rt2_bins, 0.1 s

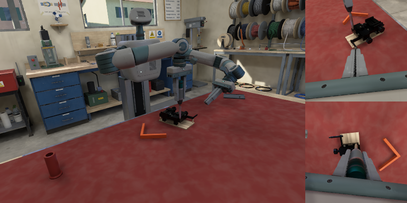R 596 -112 171, -1 0 -100, 0 -100 0, 34. L 623 77 102, -15 -82 -56, -98 17 0, 3. Base. Camera 1245 -705 481, -79 51 -35, 57 82 -7

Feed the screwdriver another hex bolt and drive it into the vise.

0 130 139 136 138 127 128 255 128 128 128 128 128 128 255 128 128 128
